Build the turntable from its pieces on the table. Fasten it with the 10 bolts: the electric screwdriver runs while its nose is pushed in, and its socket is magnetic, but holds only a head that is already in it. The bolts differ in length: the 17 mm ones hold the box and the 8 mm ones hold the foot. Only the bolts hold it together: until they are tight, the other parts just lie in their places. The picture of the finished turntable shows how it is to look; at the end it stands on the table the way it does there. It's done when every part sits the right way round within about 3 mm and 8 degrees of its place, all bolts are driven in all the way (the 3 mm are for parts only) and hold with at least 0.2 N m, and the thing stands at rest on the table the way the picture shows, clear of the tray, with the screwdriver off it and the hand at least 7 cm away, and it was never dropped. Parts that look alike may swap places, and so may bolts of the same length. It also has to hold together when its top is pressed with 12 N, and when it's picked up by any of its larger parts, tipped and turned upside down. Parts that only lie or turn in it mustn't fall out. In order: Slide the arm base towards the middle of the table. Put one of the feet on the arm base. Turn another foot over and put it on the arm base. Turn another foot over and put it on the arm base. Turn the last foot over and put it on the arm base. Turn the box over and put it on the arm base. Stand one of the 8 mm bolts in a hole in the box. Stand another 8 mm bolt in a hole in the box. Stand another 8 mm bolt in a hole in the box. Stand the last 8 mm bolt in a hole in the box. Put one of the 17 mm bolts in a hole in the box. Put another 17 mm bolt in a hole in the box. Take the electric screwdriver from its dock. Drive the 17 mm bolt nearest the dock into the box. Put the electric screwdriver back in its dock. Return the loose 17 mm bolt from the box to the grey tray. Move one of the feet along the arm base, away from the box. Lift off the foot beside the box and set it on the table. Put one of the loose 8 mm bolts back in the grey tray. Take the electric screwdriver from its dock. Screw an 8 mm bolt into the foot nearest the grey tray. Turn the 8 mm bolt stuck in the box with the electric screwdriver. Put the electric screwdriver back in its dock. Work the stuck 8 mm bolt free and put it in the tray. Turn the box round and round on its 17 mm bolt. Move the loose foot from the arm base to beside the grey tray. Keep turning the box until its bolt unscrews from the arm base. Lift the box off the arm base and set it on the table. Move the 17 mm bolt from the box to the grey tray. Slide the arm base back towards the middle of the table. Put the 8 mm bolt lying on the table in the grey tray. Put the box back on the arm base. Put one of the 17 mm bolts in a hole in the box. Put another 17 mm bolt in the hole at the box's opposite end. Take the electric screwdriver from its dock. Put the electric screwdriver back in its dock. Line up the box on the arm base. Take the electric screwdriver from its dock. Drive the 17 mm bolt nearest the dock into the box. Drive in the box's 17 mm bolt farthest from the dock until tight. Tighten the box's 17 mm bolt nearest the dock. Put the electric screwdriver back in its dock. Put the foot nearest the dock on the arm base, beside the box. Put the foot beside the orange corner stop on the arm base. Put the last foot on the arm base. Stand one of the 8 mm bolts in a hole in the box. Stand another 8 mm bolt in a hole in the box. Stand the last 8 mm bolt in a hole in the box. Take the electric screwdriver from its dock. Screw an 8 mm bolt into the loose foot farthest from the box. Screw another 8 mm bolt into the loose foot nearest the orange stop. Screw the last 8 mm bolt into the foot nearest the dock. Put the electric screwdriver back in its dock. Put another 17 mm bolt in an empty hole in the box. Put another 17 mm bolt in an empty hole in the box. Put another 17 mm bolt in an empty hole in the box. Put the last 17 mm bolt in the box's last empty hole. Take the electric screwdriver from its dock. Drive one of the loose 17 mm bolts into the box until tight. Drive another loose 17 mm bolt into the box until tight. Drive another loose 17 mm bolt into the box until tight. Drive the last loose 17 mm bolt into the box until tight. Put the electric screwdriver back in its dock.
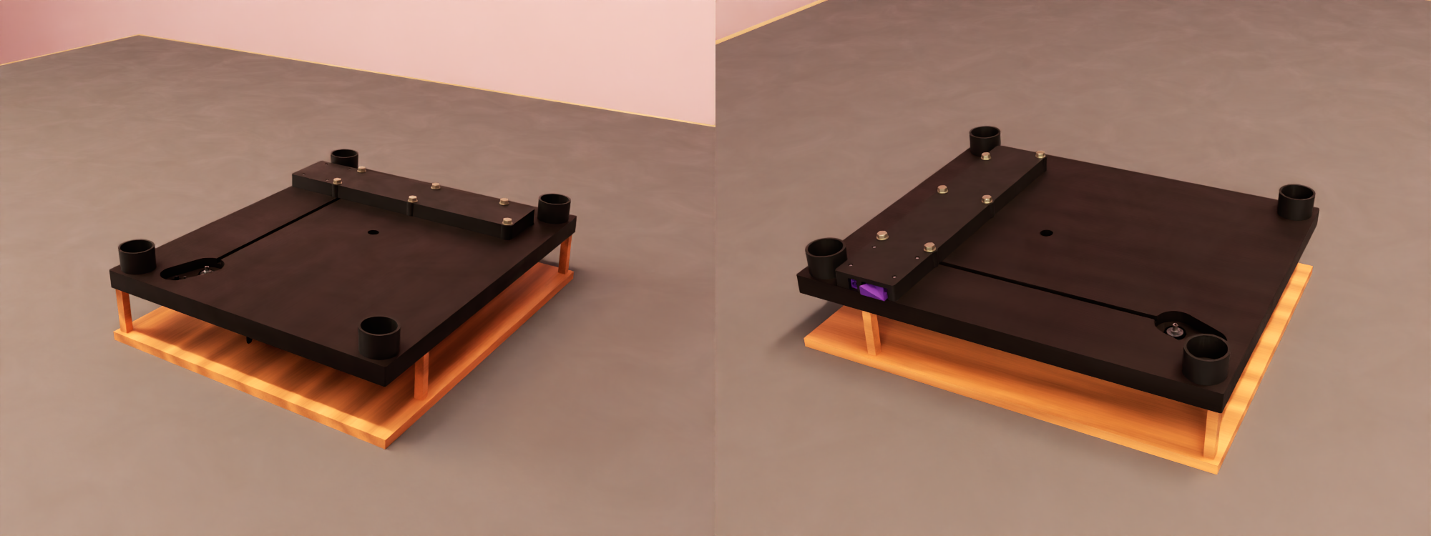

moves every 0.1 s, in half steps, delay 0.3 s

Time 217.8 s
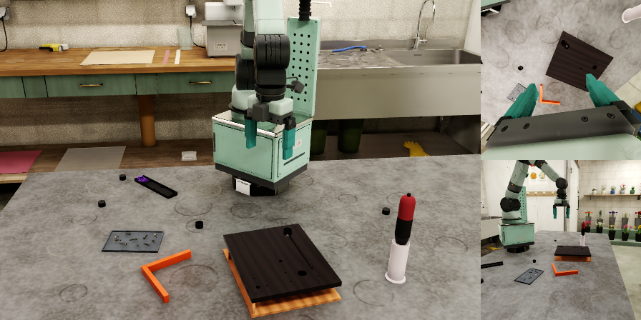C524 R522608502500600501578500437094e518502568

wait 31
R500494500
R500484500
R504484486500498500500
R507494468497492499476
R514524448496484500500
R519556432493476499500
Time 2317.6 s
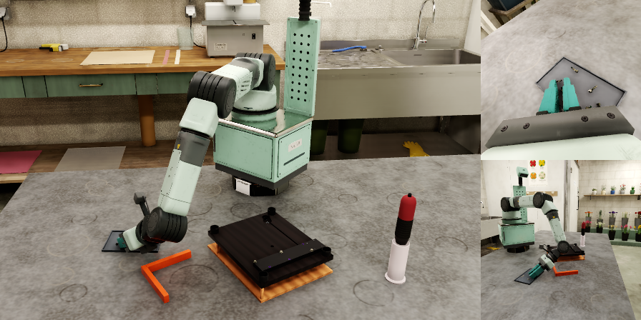C524 R428676510439556556568500574007e488579520

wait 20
R501500502
R501490502
R504478500
R519464496503502501500
R542460493505504502500
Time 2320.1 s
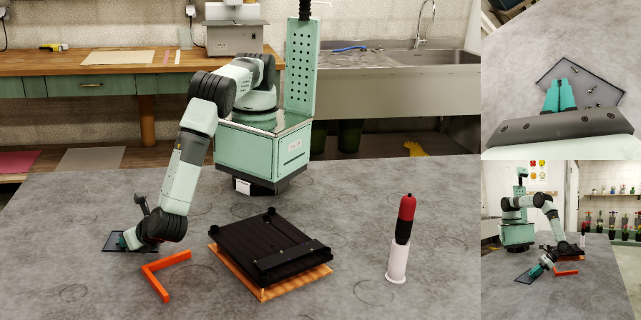C524 R428676510439556556568500574006e488578520

R573468487506504503500
R595478481507504505500
R607482479506504503500
R608482480504506500500
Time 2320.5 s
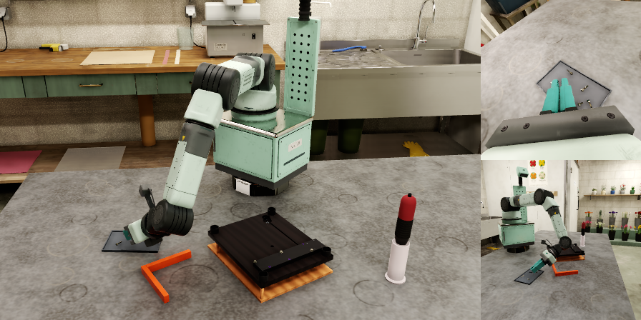C524 R436669509440554558569499572006e493572520

R604482485500506496500
R607484486495504491500
R604482485489504488500
R604484485483506482500e522446511
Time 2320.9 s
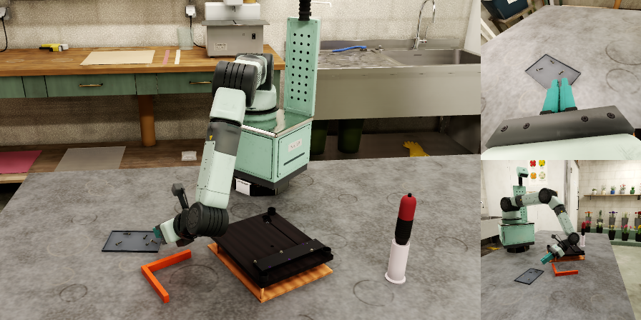C524 R458665505441552562571497570006e505570518

R603484483476506477500
R605484482471504473500
R604484485465504467500
R604486485459504464500
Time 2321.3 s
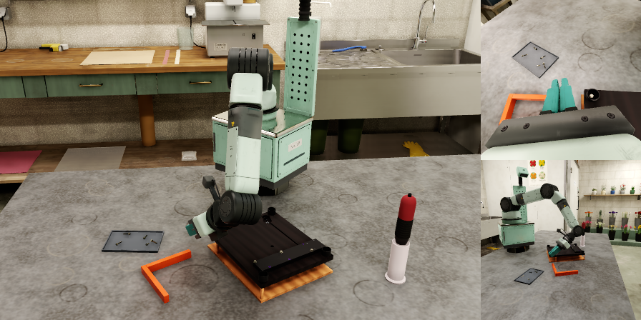C524 R480661501450566556573497569006e511559520

R602486486455506461500
R605486487452504460500
R605486487450504457500
R606488484449504458500
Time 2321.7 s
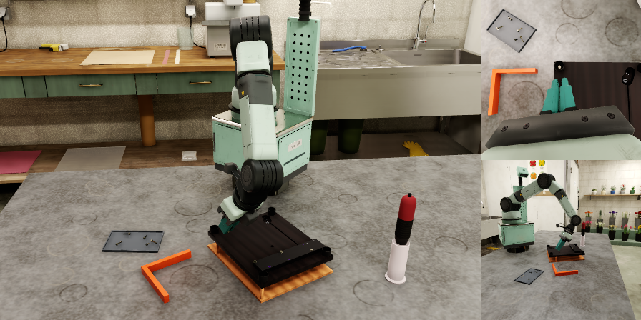C524 R501659498470589535574498567006e511542527

R605488482450504459500
R601490484453502462500
R599490484457502464500
R586496486465502471500
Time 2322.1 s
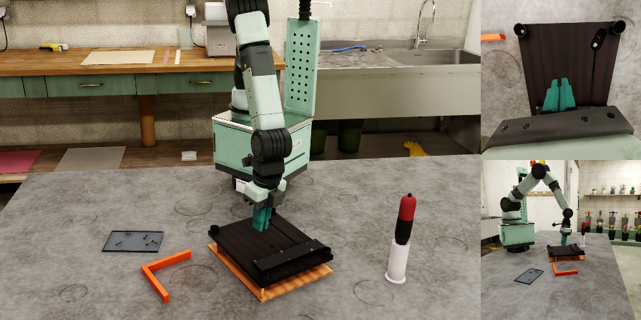C524 R526656495501600497576501565006e509529536

R566508491476500481500
R538520495485500490500
R515516498
hold
